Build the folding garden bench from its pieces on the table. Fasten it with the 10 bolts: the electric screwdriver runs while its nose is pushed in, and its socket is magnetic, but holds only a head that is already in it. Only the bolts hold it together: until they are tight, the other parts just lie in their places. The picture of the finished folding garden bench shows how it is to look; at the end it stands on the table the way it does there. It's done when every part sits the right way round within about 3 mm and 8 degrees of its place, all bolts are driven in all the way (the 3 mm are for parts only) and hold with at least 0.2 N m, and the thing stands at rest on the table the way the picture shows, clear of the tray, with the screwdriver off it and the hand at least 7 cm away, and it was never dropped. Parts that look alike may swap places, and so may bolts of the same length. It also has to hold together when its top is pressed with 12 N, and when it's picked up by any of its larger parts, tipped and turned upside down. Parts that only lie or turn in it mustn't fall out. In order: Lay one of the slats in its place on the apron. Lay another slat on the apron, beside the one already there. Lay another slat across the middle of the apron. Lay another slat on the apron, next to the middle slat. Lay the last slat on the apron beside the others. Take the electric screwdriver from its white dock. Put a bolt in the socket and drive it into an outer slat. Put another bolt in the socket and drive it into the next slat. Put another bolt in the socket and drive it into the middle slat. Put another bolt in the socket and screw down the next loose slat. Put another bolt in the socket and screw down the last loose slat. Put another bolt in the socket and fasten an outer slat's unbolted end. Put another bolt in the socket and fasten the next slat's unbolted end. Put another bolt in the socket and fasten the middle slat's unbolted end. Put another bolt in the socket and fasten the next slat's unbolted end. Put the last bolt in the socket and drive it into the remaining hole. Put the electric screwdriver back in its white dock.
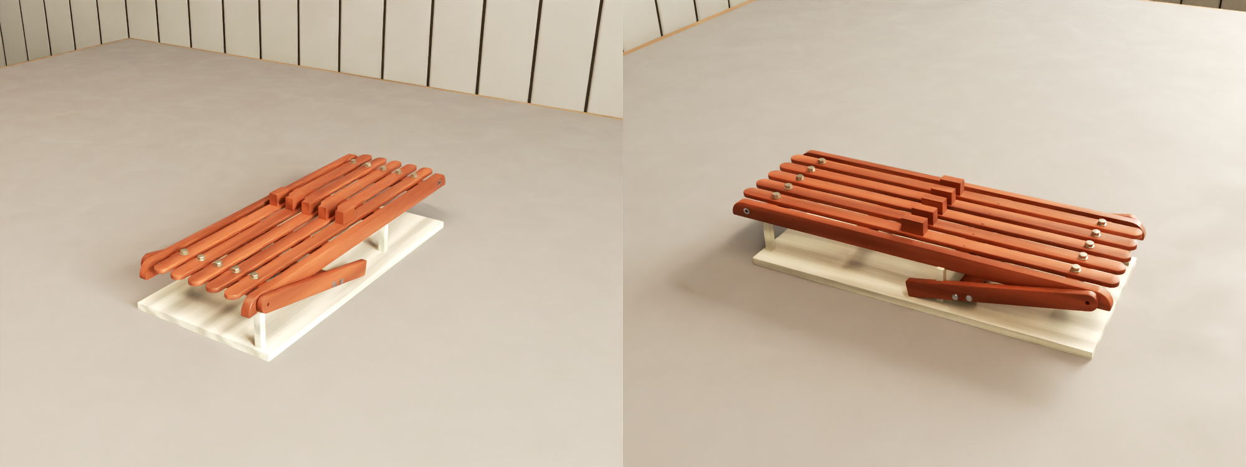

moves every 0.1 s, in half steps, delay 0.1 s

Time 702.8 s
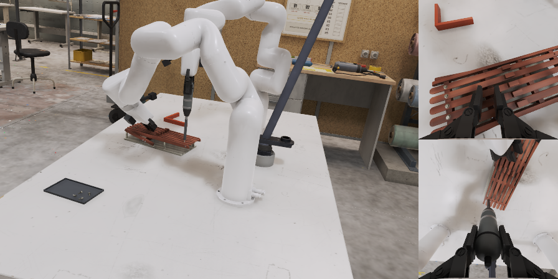C520 R492583606500600499511501599035e567507681 L455632630549571552573500431020e490528540

R500502500
R500502500
R500502500
hold
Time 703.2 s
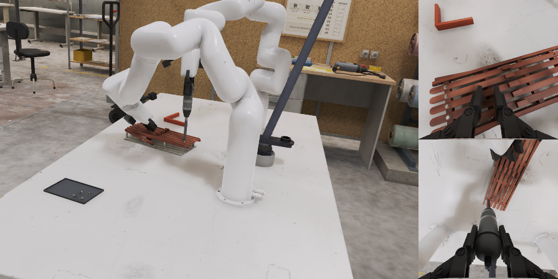C520 R492585606500600499511501599035e567507681 L455632630549571552573500431020e490528540

hold
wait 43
R500500500
R500502500
R500502500
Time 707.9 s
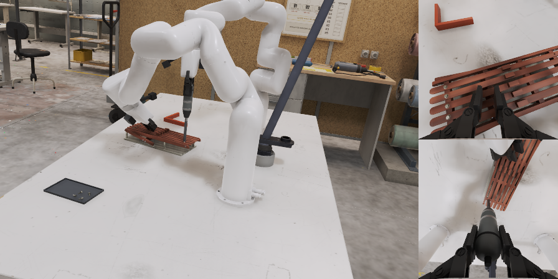C520 R492585606500600499511501599035e567507681 L455632630549571552573500431020e490528540

R500502500
hold
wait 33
R500506500
R500510500
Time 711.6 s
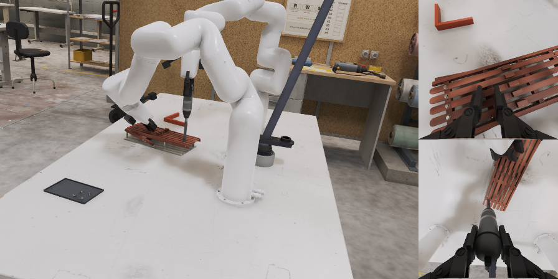C520 R492585606500600499511501599035e567507681 L455632630549571552573500431020e490528540

R500512500
R500510500
R500510500
R500510500
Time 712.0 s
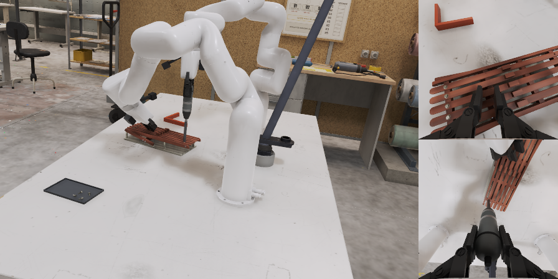C520 R491586606500600499511501599035e567507680 L455632630549571552573500431020e490528540

hold
hold
hold
hold
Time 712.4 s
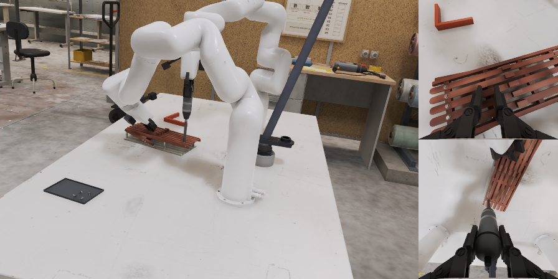C520 R491586606501600499511501599035e566507680 L455632630549571552573500431020e490528540

R500510500
hold
hold
hold
